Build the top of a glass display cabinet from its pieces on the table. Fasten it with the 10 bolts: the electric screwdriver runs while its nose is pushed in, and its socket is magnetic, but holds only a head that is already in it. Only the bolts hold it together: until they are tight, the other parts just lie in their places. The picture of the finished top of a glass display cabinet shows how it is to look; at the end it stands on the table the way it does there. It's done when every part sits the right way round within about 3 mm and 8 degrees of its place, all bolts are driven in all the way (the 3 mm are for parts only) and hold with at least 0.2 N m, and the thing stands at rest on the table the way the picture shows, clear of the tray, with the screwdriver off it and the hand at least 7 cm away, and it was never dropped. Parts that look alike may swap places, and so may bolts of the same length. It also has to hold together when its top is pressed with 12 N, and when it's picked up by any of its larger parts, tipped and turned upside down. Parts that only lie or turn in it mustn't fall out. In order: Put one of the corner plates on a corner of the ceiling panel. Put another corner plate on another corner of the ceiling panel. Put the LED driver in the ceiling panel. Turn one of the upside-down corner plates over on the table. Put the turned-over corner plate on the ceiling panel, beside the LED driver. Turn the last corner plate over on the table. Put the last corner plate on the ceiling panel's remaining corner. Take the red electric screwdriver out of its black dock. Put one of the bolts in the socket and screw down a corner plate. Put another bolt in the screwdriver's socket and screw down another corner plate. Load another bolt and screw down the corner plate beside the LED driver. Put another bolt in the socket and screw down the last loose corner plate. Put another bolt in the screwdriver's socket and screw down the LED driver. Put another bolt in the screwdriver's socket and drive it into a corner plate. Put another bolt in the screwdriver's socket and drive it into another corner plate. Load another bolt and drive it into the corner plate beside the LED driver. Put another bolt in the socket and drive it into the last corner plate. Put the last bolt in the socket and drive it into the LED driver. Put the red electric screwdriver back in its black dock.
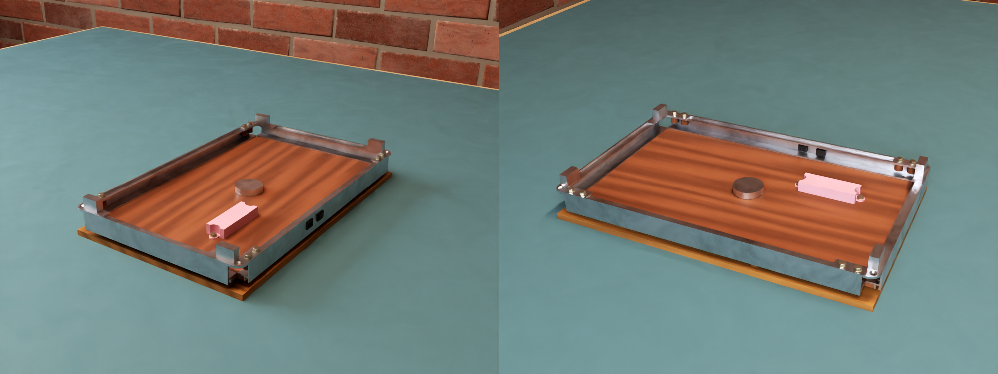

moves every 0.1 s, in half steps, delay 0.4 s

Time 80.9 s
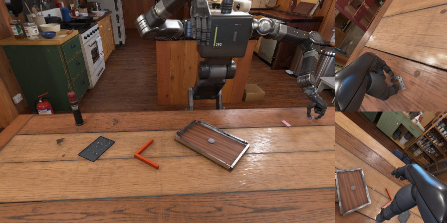C532 R534538452500600500505500400096t515488623i521606624m504606625r487607622l472604602e475536504 L713655486499600500416499554011t515472624i515435626m506457574r491460566l478461559e721567563

Lt500496500i500506500
Lt500496500i500506500
Lt500499500i500503499
L499498502t500495498i501506497m500500498r500500499l500500499
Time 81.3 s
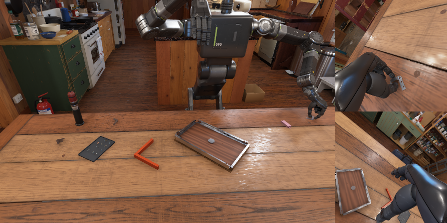C532 R534538452500600500505500400096t515488623i521606624m504606625r487607622l472604602e475536504 L713655486499600500416499554003t515467624i516441626m506456574r491460566l478461559e721567563

Lt501493497i501507496m500500497r500500497l501500497
Lt501491497i501508497
Li501508498m500500497r500500497
Lt501492498m500500497r500500497l500500498
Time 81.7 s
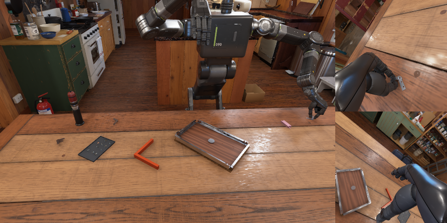C532 R534538452500600500505500400096t515488623i521606624m504606625r487607622l472604602e475536504 L713655486499600500416499554000t515465625i516445626m506456574r491460566l478461559e721567563

L500492500m500500497l500500498
L500478500m500500497r499500497l500500498
L500464500m500500497l500499498
L497452501m500500497r500499498
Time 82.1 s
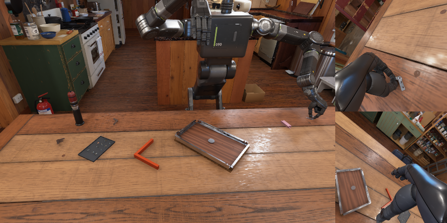C532 R534538452500600500505500400096t515488623i521606624m504606625r487607622l472604602e475536504 L713655486499600500416499554000t515464624i516445625m506456571r491460563l479461557e721567563

L496448500r500499498l500499498
L497448501m500499498
L497458501r500499499l500499499
hold
